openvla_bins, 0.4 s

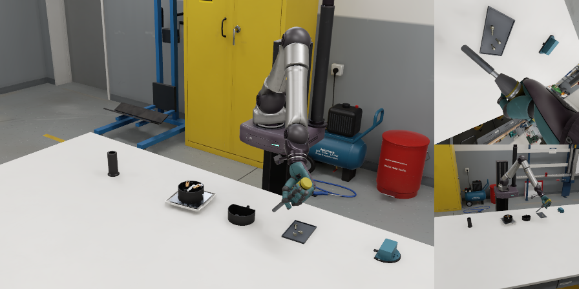R 209 179 1463, -55 58 -60, 68 73 8, 0, tips 36 63 103, 19 34 73, 5 34 73, -9 28 69, -20 27 69. Base. Camera 880, 1 -92 -38

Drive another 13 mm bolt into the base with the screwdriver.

169 174 105 171 129 162 0 128 128 128 128 128 128 128 128 128 128 128 128 128 128 128 128 128 128
